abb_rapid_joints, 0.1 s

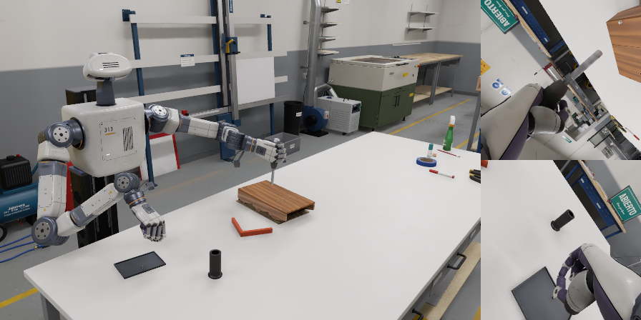R joints 24 22 -33 123 10 -96 23, 505 -128 77, 8 -14 -99, 97 25 4, 0, tips 18 40 105, 19 54 107, 7 44 66, -10 42 58, -22 41 53. L joints 52 64 -50 113 2 -80 -17, 606 476 279, 30 95 -13, -93 32 18, 0, tips 35 -64 103, 21 -39 66, 5 -37 66, -9 -31 64, -22 -30 63. Torso joints 634. Base. Camera 1545 -863 815, -63 71 -33, 74 67 3
T_ROB_R: MoveAbsJ [24.0,22.1,-33.3,123.3,10.4,-95.8,23.1], vmax, fine, tool0;
T_ROB_R: g_MoveTo 0.0;
T_ROB_R: Set_thumb [17.8,40.4,105.2];
T_ROB_R: Set_index [19.0,53.7,107.0];
T_ROB_R: Set_middle [6.8,43.9,66.0];
T_ROB_R: Set_ring [-10.0,41.8,58.4];
T_ROB_R: Set_little [-21.8,41.1,53.0];
T_ROB_L: MoveAbsJ [52.0,63.8,-49.9,113.1,1.8,-80.3,-17.3], vmax, fine, tool0;
T_ROB_L: g_MoveTo 0.0;
T_ROB_L: Set_thumb [34.5,-64.4,102.6];
T_ROB_L: Set_index [20.5,-39.4,65.9];
T_ROB_L: Set_middle [5.2,-37.4,66.4];
T_ROB_L: Set_ring [-9.1,-31.5,64.2];
T_ROB_L: Set_little [-21.6,-29.7,62.9];
Set_torso [634.5];
Set_base [0.0,0.0,0.0];

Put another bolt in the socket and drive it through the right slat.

T_ROB_R: MoveAbsJ [26.9,24.5,-34.6,124.3,14.9,-94.9,15.8], vmax, fine, tool0;
T_ROB_R: Set_thumb [18.0,41.7,104.4];
T_ROB_R: Set_index [19.3,52.3,106.1];
T_ROB_R: Set_middle [6.8,43.9,66.2];
T_ROB_R: Set_ring [-10.1,41.8,58.7];
T_ROB_R: Set_little [-21.6,41.1,53.0];
T_ROB_L: MoveAbsJ [55.2,62.8,-51.0,116.6,4.5,-80.8,-19.0], vmax, fine, tool0;
T_ROB_L: Set_thumb [34.4,-65.8,102.2];
T_ROB_L: Set_index [20.2,-45.3,58.8];
T_ROB_L: Set_middle [5.5,-44.5,59.5];
T_ROB_L: Set_ring [-10.5,-41.8,55.7];
T_ROB_L: Set_little [-22.3,-40.7,47.8];
Set_base [0.0,-0.2,0.0];
